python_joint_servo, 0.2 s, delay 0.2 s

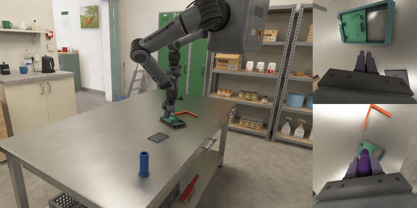R joints 87 27 -110 98 -69 -5 52, 458 -133 260, 0 0 -100, -95 -30 0, 34. L joints 64 19 -124 94 -23 -40 -152, 387 21 85, 34 -24 -91, -78 46 -41, 8. Torso joints 595. Base. Camera -387 1042 561, 62 -73 -29, -76 -65 3
right.servo_j([1.522, 0.473, -1.926, 1.704, -1.200, -0.091, 0.912])
right.gripper.move(0.034)
left.servo_j([1.122, 0.329, -2.169, 1.644, -0.402, -0.697, -2.661])
left.gripper.move(0.008)
torso.move(0.595)
base.move(0.000, 0.000, 0.000)

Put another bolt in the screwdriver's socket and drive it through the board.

right.servo_j([1.524, 0.474, -1.925, 1.705, -1.201, -0.090, 0.912])
right.gripper.move(0.024)
left.servo_j([1.138, 0.294, -2.182, 1.669, -0.735, -0.793, -2.595])
left.gripper.move(0.009)
